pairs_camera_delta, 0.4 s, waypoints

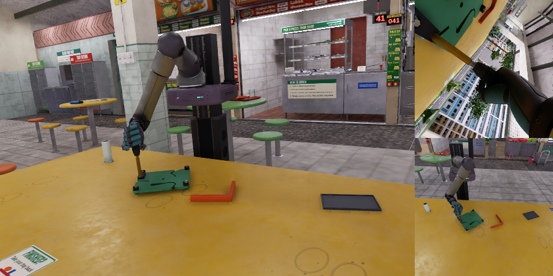R -314 23 1162, -60 33 -73, 79 12 -60, 0, tips 35 65 102, 20 40 67, 5 39 66, -9 36 61, -23 35 56. Base. Camera 421, -8 -97 -22

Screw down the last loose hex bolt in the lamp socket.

position x=+0 y=+4 z=+2 rotation rx=-0.1 ry=+0.0 rz=+0.8 thumb thumb_x=-1 thumb_y=+0 thumb_z=+0 index index_x=+1 index_y=+6 index_z=-8 middle middle_x=+0 middle_y=+7 middle_z=-8 ring ring_x=-1 ring_y=+8 ring_z=-10 little little_x=+1 little_y=+7 little_z=-4 | base forward=+0 left=+0 turn_left=+0.0
